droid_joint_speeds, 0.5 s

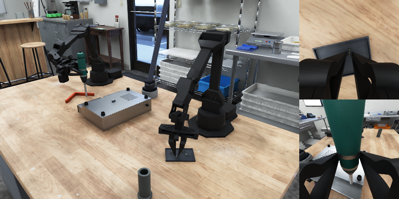R joints 29 22 84 74 76 77, 397 -70 234, -31 89 -32, 95 32 -1, 37. L joints -4 -2 136 -5 38 -153, 352 500 19, 13 6 -99, 46 -89 0, 10. Camera 943 953 587, -64 -65 -41, -71 71 -2

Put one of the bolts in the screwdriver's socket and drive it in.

[0.00, 0.00, 0.00, 0.00, 0.00, 0.00, 0.59, 0.00, 0.02, 0.00, 0.00, -0.02, 0.00, 0.85]
